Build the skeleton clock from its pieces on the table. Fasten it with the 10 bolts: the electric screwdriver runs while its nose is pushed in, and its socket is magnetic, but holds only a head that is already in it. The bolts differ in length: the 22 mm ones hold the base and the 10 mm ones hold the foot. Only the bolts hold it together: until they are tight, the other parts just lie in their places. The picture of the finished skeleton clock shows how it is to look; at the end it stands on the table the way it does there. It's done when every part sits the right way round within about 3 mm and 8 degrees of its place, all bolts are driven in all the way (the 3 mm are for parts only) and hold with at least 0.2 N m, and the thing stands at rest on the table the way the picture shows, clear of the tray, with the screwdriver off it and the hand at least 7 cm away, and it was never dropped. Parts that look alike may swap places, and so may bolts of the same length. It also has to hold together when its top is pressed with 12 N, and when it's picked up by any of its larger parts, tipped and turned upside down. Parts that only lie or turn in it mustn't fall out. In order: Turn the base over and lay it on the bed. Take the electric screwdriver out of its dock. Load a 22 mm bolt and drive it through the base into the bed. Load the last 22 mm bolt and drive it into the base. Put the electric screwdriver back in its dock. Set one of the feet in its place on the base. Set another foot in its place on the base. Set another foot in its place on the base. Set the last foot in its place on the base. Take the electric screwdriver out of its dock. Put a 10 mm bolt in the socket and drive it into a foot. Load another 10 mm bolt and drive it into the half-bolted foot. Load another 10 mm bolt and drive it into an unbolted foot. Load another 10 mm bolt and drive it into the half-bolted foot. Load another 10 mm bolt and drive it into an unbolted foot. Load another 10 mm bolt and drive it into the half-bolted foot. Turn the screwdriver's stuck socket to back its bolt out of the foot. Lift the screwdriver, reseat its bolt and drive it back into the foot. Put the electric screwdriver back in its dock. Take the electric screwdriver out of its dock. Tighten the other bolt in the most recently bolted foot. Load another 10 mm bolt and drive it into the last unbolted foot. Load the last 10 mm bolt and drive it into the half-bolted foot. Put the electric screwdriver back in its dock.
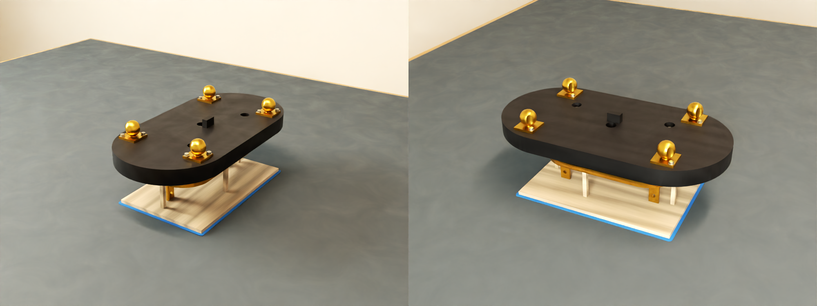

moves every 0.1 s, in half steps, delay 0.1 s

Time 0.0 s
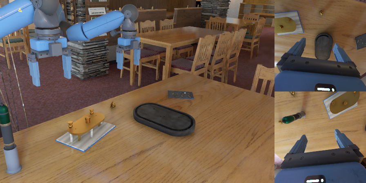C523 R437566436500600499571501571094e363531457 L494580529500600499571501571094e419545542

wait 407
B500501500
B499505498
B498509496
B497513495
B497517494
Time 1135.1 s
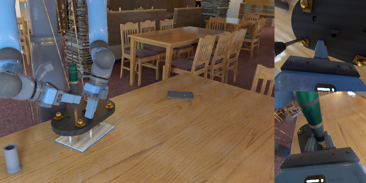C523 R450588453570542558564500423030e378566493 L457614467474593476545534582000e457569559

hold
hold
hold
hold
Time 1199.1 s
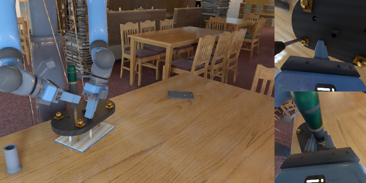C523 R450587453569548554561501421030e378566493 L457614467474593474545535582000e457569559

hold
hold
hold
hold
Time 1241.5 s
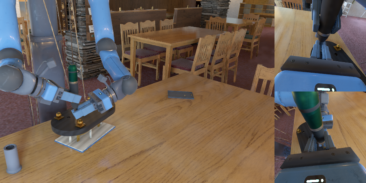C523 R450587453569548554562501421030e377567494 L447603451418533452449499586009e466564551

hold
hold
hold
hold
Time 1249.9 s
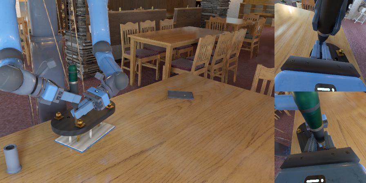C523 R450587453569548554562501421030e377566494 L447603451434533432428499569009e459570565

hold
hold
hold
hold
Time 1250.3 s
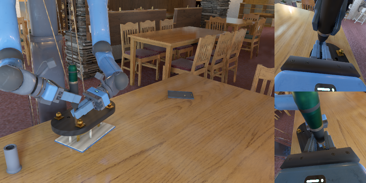C523 R450587453569548554562501421030e377566494 L447603451434533432428499569009e459570565

hold
hold
hold
hold
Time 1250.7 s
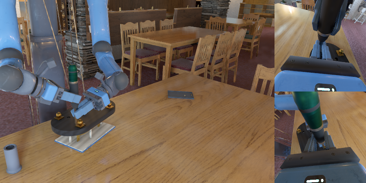C523 R450587453569548554562501421030e377566494 L447603451434533432428499569009e459570565

hold
hold
hold
hold
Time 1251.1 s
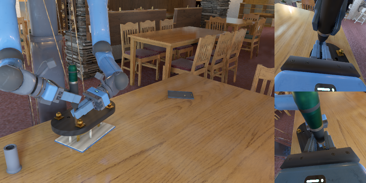C523 R450587453569548554562501421030e377566494 L447603451434533432428499569009e459570565

hold
hold
hold
hold
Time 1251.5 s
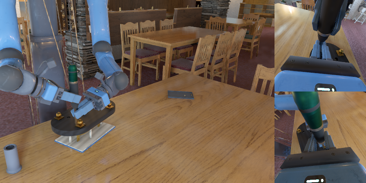C523 R450587453569548554562501421030e377566494 L447603451434533432428499569009e459570565

hold
hold
hold
hold
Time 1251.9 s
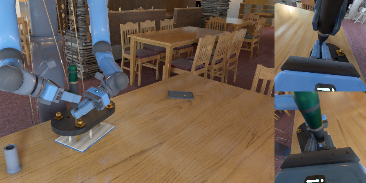C523 R450587453569548554562501421030e377566494 L447603451434533432428499569009e459570565

hold
hold
hold
hold
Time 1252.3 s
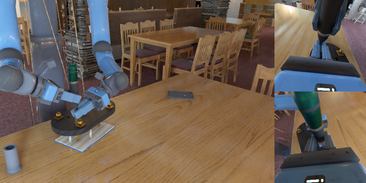C523 R450587453569548554562501421030e377566494 L447603451434533432428499569009e459570565

hold
hold
hold
hold
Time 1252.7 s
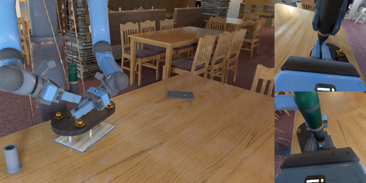C523 R450587453569548554562501421030e377566494 L447603451434533432428499569009e459570565

hold
hold
hold
hold
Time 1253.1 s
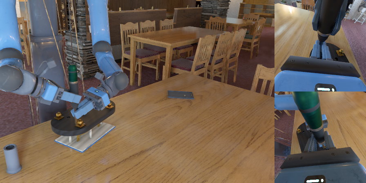C523 R450587453569548554562501421030e377566494 L447603451434533432428499569009e459570565

hold
hold
hold
hold
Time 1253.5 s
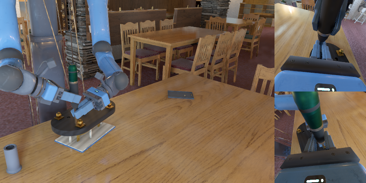C523 R450587453569548554562501421030e377566494 L447603451434533432428499569009e459570565

hold
hold
hold
hold
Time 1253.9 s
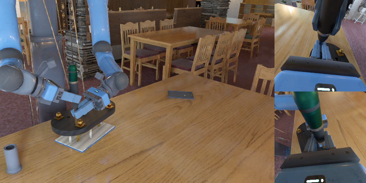C523 R450587453569548554562501421030e377566494 L447603451434533432428499569009e459570565

hold
hold
hold
hold
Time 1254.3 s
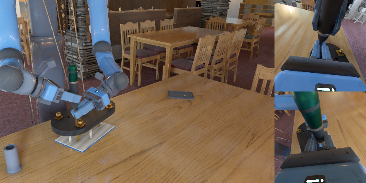C523 R450587453569548554562501421030e377566494 L447603451434533432428499569009e459570565

hold
hold
hold
hold
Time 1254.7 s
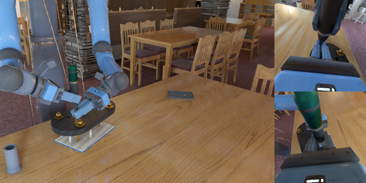C523 R450587453569548554562501421030e377566494 L447603451434533432428499569009e459570565

hold
hold
hold
hold
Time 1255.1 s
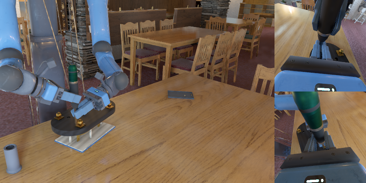C523 R450587453569548554562501421030e377566494 L447603451434533432428499569009e459570565

hold
hold
hold
hold
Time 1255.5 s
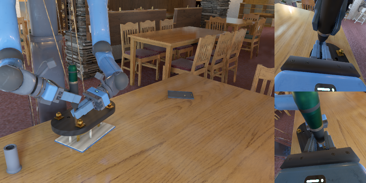C523 R450587453569548554562501421030e377566494 L447603451434533432428499569009e459570565

hold
hold
hold
hold
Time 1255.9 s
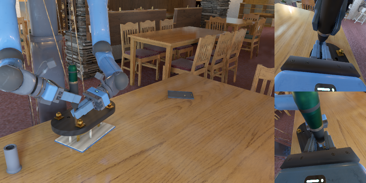C523 R450587453569548554562501421030e377566494 L447603451434533432428499569009e459570565

hold
hold
hold
hold
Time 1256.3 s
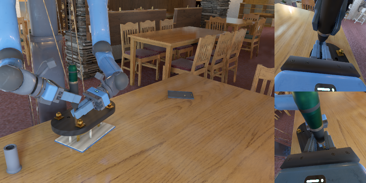C523 R450587453569548554562501421030e377566494 L447603451434533432428499569009e459570565

hold
hold
hold
hold
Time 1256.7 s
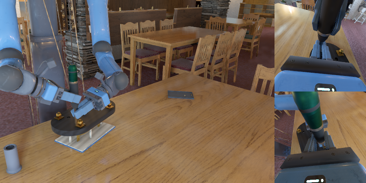C523 R450587453569548554562501421030e377566494 L447603451434533432428499569009e459570565

hold
hold
hold
hold
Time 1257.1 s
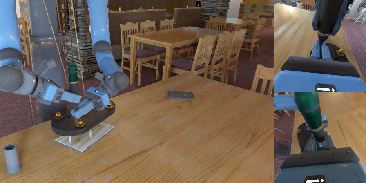C523 R450587453569548554562501421030e377566494 L447603451434533432428499569009e460570565

hold
hold
hold
hold
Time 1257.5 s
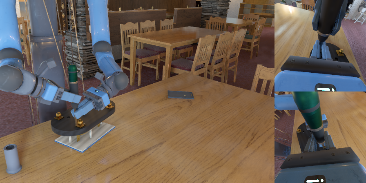C523 R450587453569548554562501421030e377566494 L447603451434533432428499569009e459570565

hold
hold
hold
hold
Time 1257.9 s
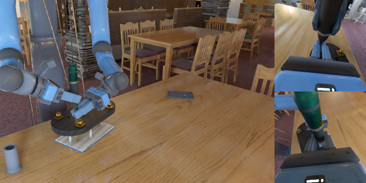C523 R450587453569548554562501421030e377566494 L447603451434533432428499569009e460570565

hold
hold
hold
hold
